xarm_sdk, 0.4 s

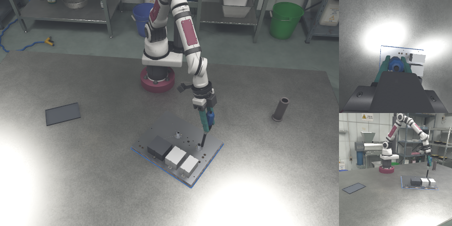R 387 244 165, 19 25 -95, 87 -50 4, 30. Camera 1034 167 965, -65 -7 -76, -10 99 0
arm.set_servo_cartesian([386.8, 244.5, 164.6, 177.5, -18.3, 61.0])
arm.set_gripper_position(324)

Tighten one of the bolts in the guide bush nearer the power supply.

arm.set_servo_cartesian([386.8, 244.6, 160.7, 177.6, -18.3, 61.0])
arm.set_gripper_position(5)
